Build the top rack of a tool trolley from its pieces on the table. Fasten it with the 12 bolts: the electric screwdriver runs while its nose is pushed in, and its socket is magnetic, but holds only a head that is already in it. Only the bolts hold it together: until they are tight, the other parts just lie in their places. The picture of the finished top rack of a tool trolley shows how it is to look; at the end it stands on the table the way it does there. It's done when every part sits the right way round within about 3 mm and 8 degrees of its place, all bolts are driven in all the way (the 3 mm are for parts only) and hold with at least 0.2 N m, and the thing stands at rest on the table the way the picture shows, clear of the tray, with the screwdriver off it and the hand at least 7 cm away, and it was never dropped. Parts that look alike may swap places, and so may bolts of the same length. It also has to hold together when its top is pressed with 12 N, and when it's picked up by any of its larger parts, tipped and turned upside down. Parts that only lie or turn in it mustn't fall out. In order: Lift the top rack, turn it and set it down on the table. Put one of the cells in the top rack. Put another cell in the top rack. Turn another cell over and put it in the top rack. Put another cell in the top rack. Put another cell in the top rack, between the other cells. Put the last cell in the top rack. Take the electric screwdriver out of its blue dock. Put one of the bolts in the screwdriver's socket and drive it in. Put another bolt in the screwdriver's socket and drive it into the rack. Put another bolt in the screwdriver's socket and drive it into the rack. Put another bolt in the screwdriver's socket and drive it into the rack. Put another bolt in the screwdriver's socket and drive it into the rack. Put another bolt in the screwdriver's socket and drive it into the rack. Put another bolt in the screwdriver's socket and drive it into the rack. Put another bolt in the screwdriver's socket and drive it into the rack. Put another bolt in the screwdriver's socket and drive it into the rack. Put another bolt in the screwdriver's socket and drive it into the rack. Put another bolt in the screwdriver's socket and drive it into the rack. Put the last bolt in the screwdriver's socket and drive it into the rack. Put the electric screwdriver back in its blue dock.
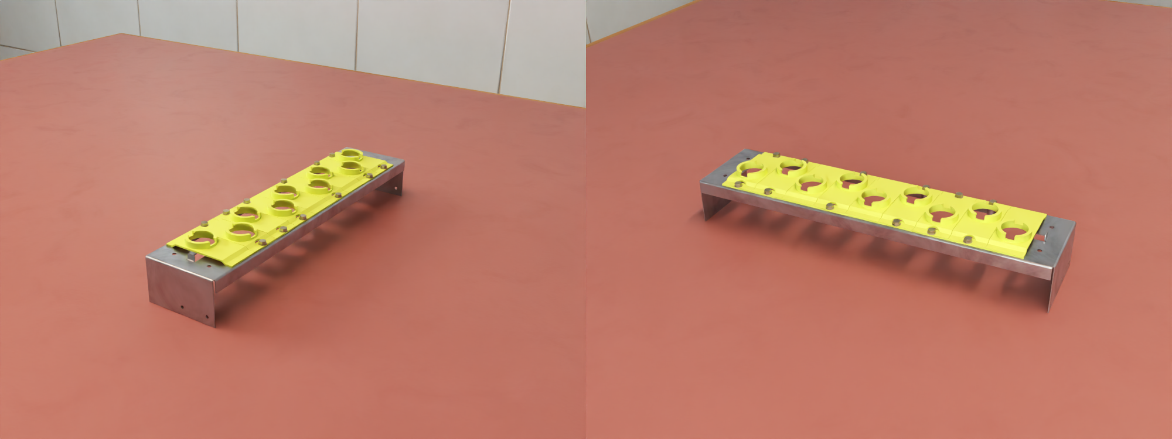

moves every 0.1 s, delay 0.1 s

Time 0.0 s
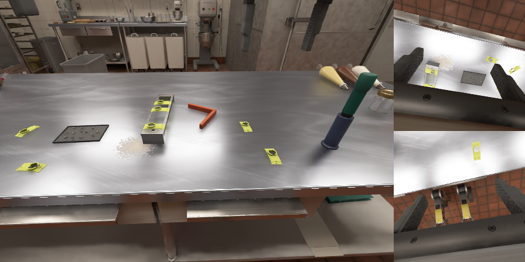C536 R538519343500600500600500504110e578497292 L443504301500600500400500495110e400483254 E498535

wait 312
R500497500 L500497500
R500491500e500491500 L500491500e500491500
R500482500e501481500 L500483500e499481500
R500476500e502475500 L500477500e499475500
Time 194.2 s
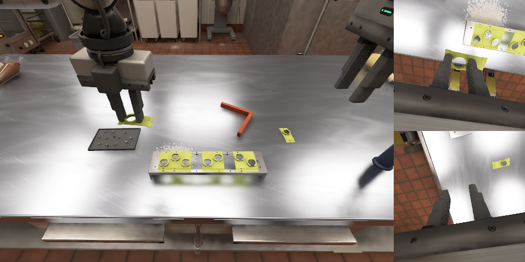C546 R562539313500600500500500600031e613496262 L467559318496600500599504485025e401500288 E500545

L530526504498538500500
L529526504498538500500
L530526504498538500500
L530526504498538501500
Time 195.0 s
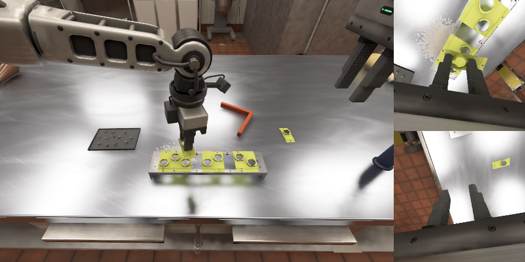C546 R562539313500600500500500600031e613495262 L494583321492600500519501402025e430514304 E500545

L514521502499519500500
L508517501500511500500
L503512500500505500500
L501507500
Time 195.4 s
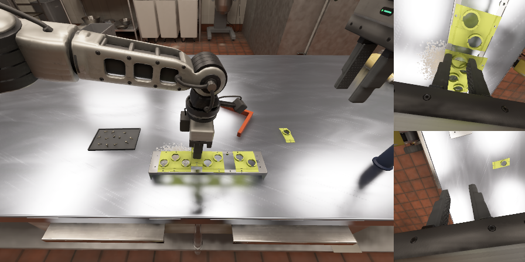C546 R562539313500600500500500600031e613496262 L498591322492600500499500400025e434519306 E500545

L500503500
L500501500
hold
hold
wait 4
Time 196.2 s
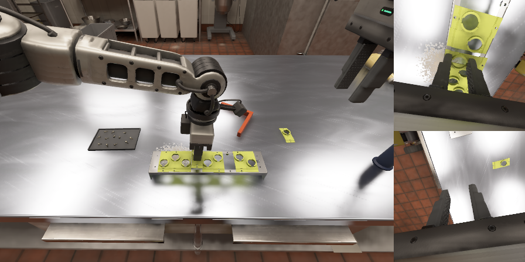C546 R562539313500600500500500600031e613496262 L498592322492600500499500400025e434519306 E500545

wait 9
L500501500
L499503500
L499505500
L499506500
L499506500
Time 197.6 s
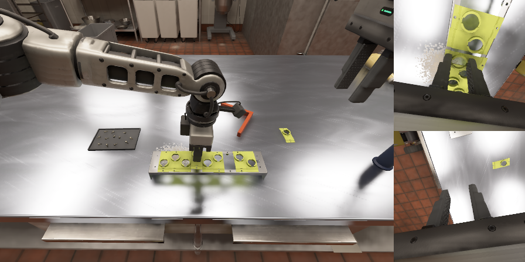C546 R562539313500600500500500600031e613496262 L498593322492600500499500400025e434520306 E500545

L499505499
L499504499
L500503500
hold
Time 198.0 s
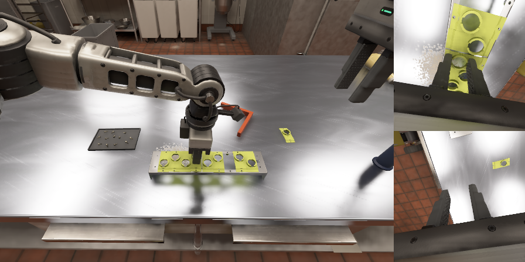C546 R562539313500600500500500600031e613496262 L498595321492600500499500400025e434521306 E500545

L501501500
hold
L501500500499500499500
L501500500500500498500
L501501500500500497500
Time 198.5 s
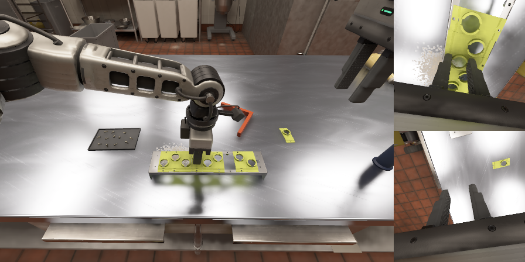C546 R562539313500600500500500600031e613496262 L498596321494600500499500400025e434522306 E500545

L501501500500500496500
L501501500500500496500
L500501500500500497500
L500500500500500498500
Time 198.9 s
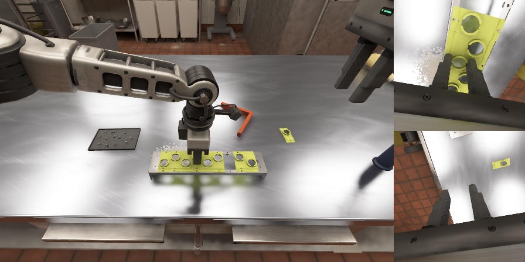C546 R562539313500600500500500600031e613496262 L499596321499600500499500400025e431523306 E500545

hold
hold
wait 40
L500500500500500500514
L500500500500500500506
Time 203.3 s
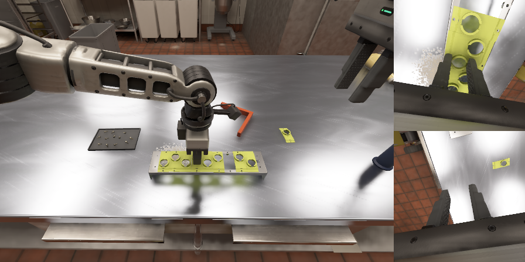C546 R562539313500600500500500600031e613496262 L498596321500600500499500400026e431523306 E500545

L500500500500500500495
hold
hold
R500497500 L500497500
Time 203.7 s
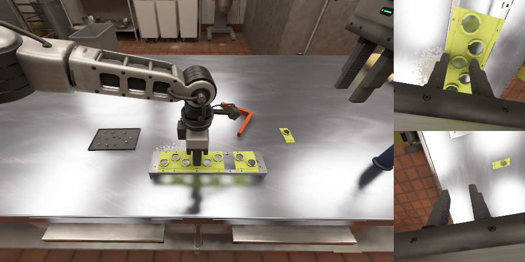C546 R562539313500600500500500600031e613496262 L498596321500600500499500400033e431523306 E500545

R500493500500500500505 L500492500
R500491502 L496486500
R501491504 L491480499500500499503
R503498509 L483474498
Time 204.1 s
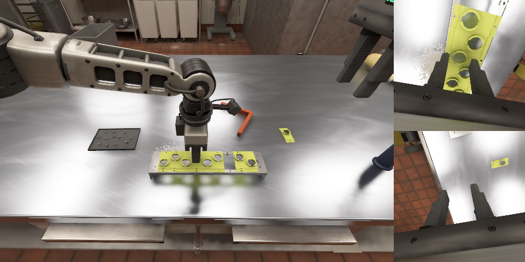C546 R563536314500600500500500600036e612494263 L497590321500600500499500400036e428520305 E500545

R504508514 L474470496500500500495
R506520520 L467469496
R507531525500499500504 L461469495
R508537527 L459469495
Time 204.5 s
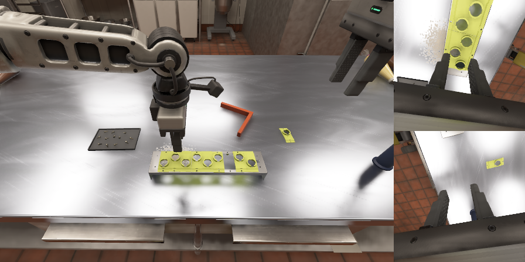C546 R565544322500600500499500600038e611497267 L482576320501600500499500400031e413513299 E500545

R508539527500500500505 L459470495e466485478
R508539526501500500500 L460469495
R509539526 L460469495
R509539527 L460469495
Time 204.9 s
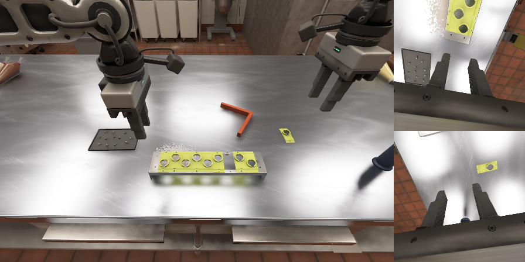C546 R569562334500600500499500600043e609503274 L464563317501600500499500400031e398508288 E500545

R509538528500499500505 L460469495
R509538527 L460469495
R509539527e487514518 L460469495
R508538526501500500500 L463472495
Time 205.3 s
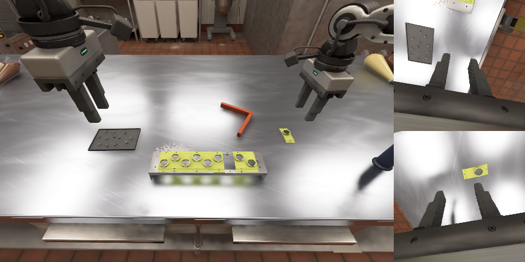C546 R573577345500600499498501600048e606509281 L449550315501600500499500400031e389507280 E500545

R507535524 L468475496e487497480
R506532519 L476481497
R504527513 L485488498
R502519508 L492494499500500501500
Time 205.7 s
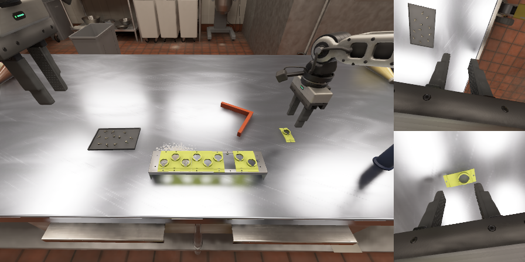C545 R577591354500600499498501600048e601515289 L437540314501600500499500400031e384506271 E500545

R501512504
R500506501
hold
hold
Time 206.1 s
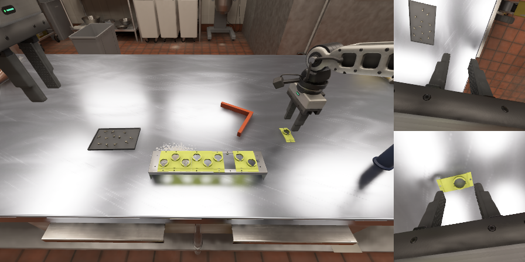C545 R577596356500600500498500600048e599519291 L436539314500600500499500400031e383506270 E500545

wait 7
R500501500500500500495
R500504500
R500508500
R500512500
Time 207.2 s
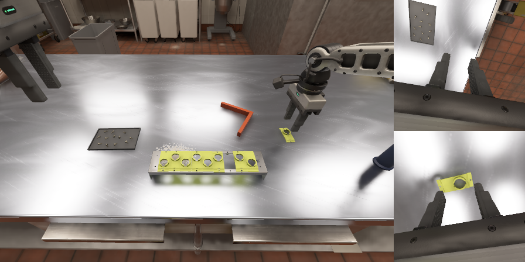C545 R577597356500600500498500600048e599519291 L436539314500600500499500400031e383506270 E500545

R500515500500499500495
R501514500
R501512500500500500496
R500510499
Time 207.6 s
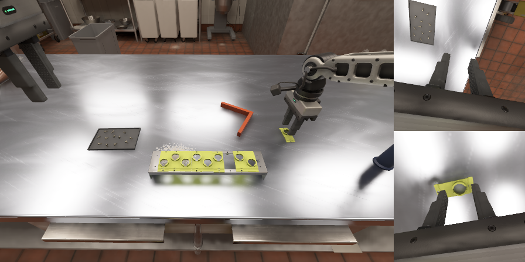C545 R577603356500600500497500600035e598522292 L436539314500600500499500400031e383506270 E500545

R499507500
R500504500
R500503500
hold
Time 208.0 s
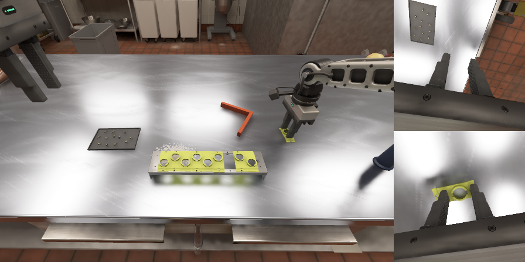C545 R577606355500600500497500600035e598524292 L436539314500600500499500400031e383506270 E500545

hold
R500501500500500500495
hold
R500501500500500500495
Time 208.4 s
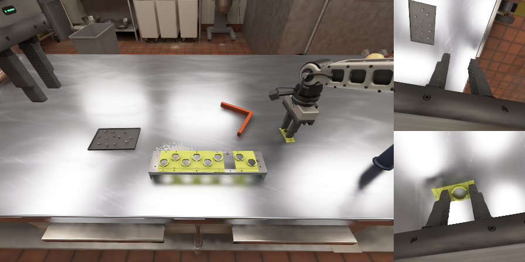C545 R577606356500600500497500600030e598524292 L436539314500600500499500400031e383506270 E500545

hold
R500501500500500500494
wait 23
R500498500
R500495500
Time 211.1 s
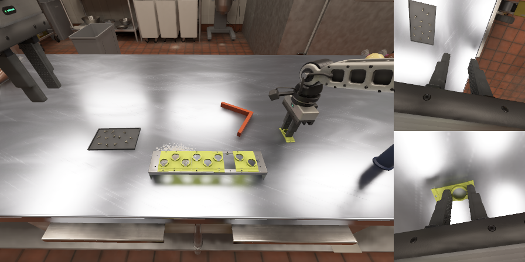C545 R577606356500600500497500600026e598523292 L436539314500600500499500400031e383506270 E500545

R499487499500498500500
R498480498500495500500
R496475497500488500500
R493473495500480499500
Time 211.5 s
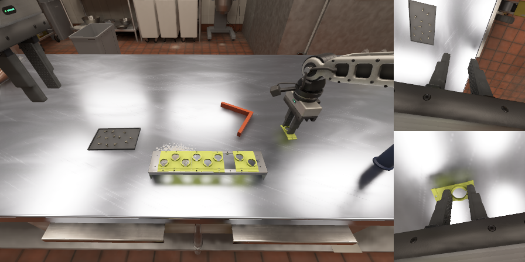C545 R576599355500600500491500600026e599519290 L436539314500600500499500400031e383506270 E500545

R490473492500473499500
R487475490499467499500
R483481488499463499500
R480487487499462499500e500490497
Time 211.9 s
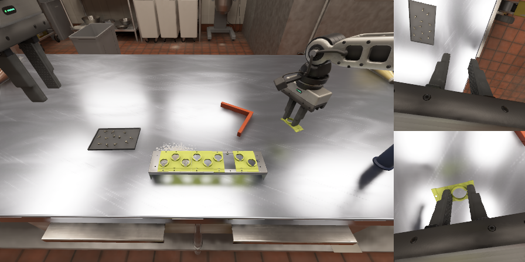C545 R572589352502600500455501589026e601515288 L436539314500600500499500400031e383506270 E500545

R478492485499462499500
R475496483499462500500
R474499482499462500500
R474500482498463499500
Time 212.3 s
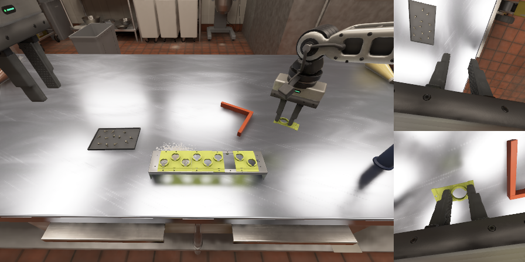C545 R561584344503600500409503542026e601512288 L436539314500600500499500400031e383506270 E500545

R473500482498463499500
R473501482498462500500e494496504
R475501482498462500500
R474500482499462499500
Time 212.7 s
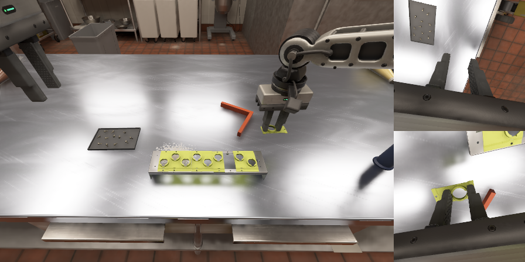C545 R549585336504600500401504485026e598511290 L436539314500600500499500400031e383505270 E500545

R474500482498462499500
R474500482498463499500
R474500482498463500500
R474500482497462500500
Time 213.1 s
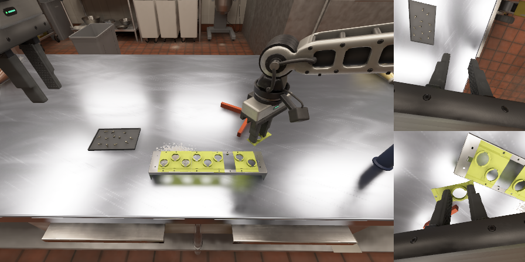C546 R538585329506600500421505439026e594512292 L435539314500600500499500400031e382506270 E500545

R475501482497463499500e484497508
R475501483498463499500
R478503485498467499500
R482507487498473500500
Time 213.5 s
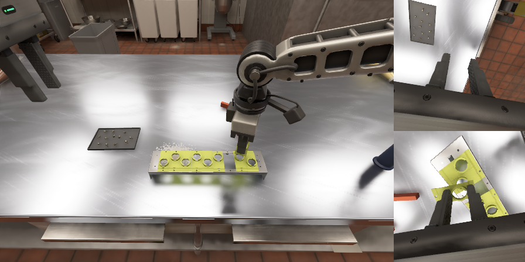C545 R526585321507600501474503403026e586511297 L436539314500600500499500400031e383506270 E500545

R487510491498481500500
R492511495499489500500
R496509498500495500500
R499507499
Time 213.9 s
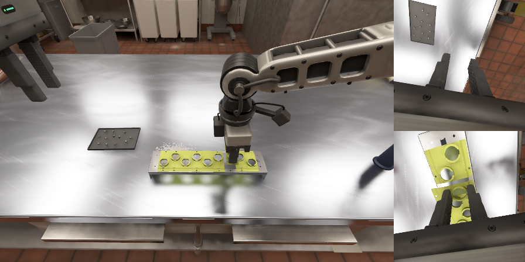C545 R521589317508600500499500400026e583513299 L436539314500600500499500400031e383506270 E500545

R500505500
hold
hold
hold
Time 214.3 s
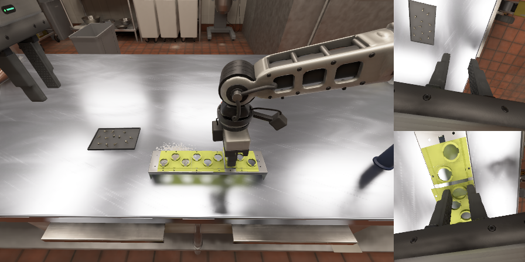C545 R521591317508600501500501400026e583514299 L436539314500600500499500400031e383506270 E500545

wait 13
R500501499
R500503499
R500505500
R500506500
R500506499
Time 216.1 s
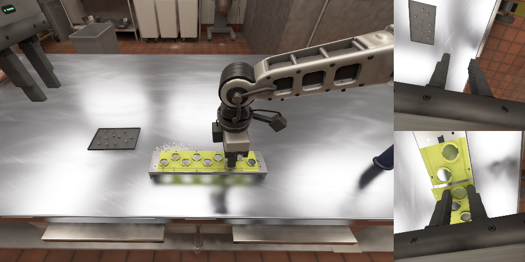C545 R521592317508600501500501400026e583514299 L436539314500600500499500400031e383506270 E500545

R501505499
R501504500
R500503500
hold
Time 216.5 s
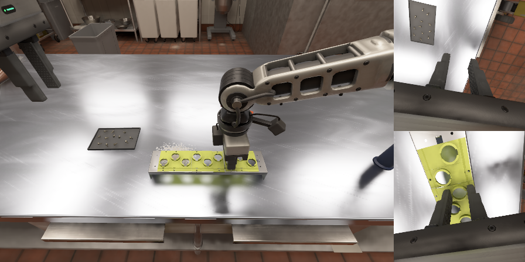C545 R521594317508600500500501400026e583516299 L436539314500600500499500400031e383506270 E500545

R499500500
R498500500
hold
R499500500500500502500
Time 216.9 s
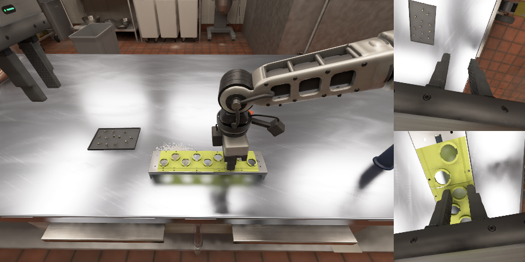C545 R521595317508600501500501400026e583516299 L436539314500600500499500400031e383506270 E500545

R499500500500500503500
R499501500500500504500
R500501500500500504500
R500501500500500503500
